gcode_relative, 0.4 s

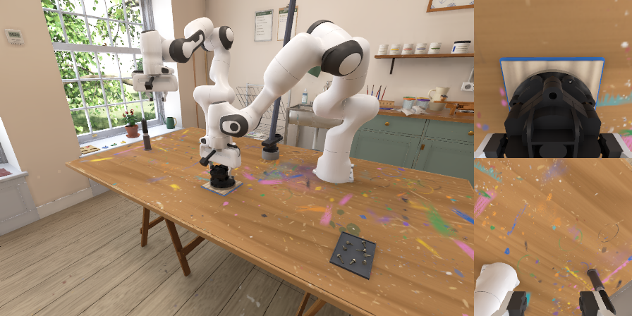R 432 -397 1111, 0 0 -100, 58 -82 0, 47. L 439 -26 843, 0 -1 -100, -4 -100 1, 80. Camera 1137 532 1252, -77 -52 -37, -56 83 0

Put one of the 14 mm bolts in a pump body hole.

T2 G91 G1 X1.5 Y5.7 Z44.4 A0.4 B-1.0 C0.5 S80.0
